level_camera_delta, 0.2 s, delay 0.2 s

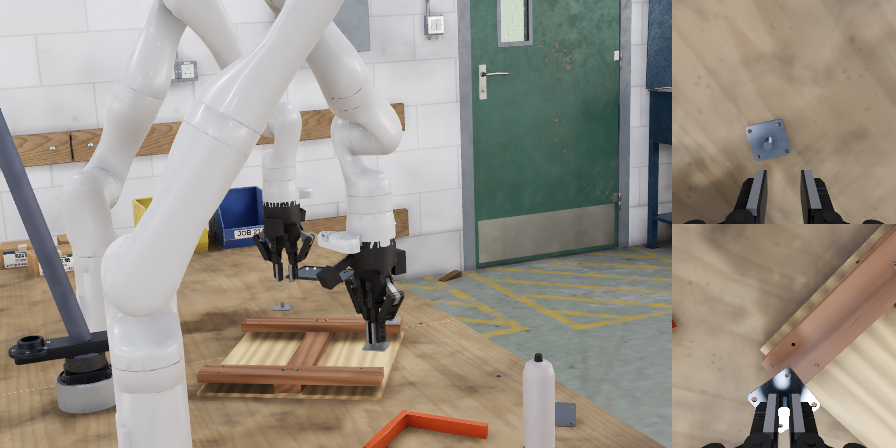R 37 475 1424, 0 100 0, -55 0 83, 7. L -130 497 1900, 0 100 0, 93 0 -36, 22. Camera 584, -1 21 98, 100 5 0

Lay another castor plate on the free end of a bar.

R487521502500484500493 L489534511500500500500
